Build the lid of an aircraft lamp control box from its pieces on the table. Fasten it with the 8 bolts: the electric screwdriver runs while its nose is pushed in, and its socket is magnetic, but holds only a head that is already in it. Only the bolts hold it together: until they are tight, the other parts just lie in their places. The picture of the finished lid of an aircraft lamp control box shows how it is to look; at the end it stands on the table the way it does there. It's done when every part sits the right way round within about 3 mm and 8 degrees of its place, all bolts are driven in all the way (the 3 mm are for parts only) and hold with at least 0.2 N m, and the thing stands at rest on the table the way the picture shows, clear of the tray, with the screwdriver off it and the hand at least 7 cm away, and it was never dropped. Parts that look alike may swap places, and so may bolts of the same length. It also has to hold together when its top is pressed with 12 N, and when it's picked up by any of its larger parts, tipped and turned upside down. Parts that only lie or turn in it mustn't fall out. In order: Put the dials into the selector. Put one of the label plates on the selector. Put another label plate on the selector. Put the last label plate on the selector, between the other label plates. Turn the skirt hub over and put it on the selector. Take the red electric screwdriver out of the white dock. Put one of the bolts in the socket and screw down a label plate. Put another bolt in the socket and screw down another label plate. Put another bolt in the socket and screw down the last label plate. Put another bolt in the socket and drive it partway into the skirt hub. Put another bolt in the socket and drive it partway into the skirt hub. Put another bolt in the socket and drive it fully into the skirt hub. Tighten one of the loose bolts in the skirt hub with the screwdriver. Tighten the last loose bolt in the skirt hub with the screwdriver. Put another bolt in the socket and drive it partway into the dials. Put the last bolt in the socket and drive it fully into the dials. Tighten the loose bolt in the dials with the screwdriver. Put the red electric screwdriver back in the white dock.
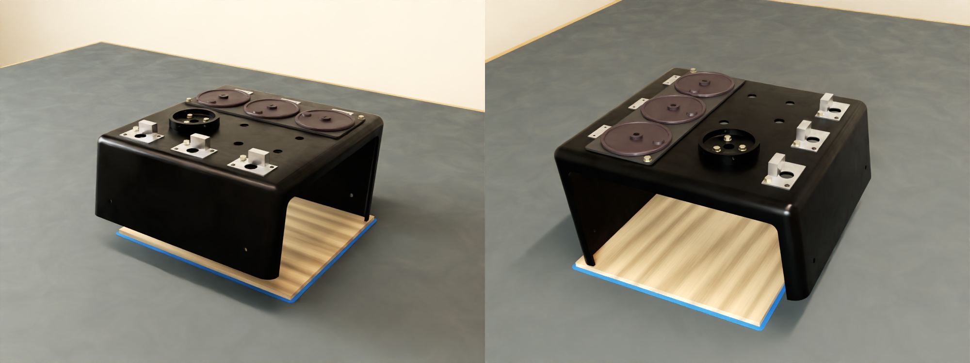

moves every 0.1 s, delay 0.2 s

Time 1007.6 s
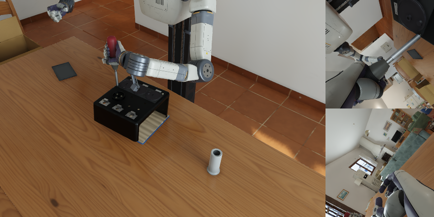C541 R376634580562483424422500437003t517534607i518560608m507543574r490540566l479539559e394593687 L435643494403509521478486404000t537435602i520465572m505467572r492472568l479472565e536666501

hold
hold
Ll499488480
Lr498484487
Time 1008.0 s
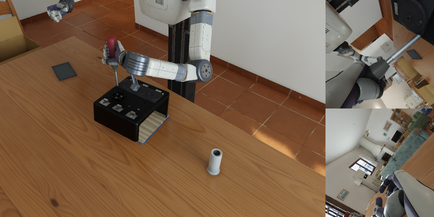C541 R376634580562483424422500437003t517534607i518560608m507543574r490540566l479539559e394593687 L435643494403509521478485404000t537435602i520465572m505467572r491472568l479472565e536666501

hold
L500501500m501488485
L500503501
L500504501t497494497
Lr499484488
